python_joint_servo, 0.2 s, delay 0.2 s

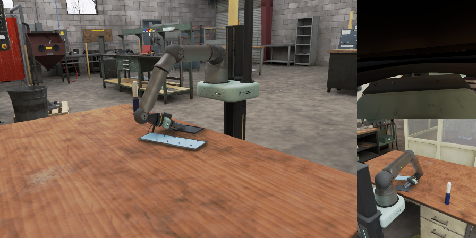R joints -11 80 -2 66 25 100 12, 442 157 778, -90 23 -36, -24 -97 0, 13. Torso joints 555. Base. Camera 1337 1317 1209, -58 -77 -26, -79 61 -3
arm.servo_j([-0.200, 1.391, -0.043, 1.160, 0.434, 1.751, 0.204])
arm.gripper.move(0.013)
torso.move(0.555)
base.move(0.000, 0.000, 0.000)

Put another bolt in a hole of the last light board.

arm.gripper.move(0.007)
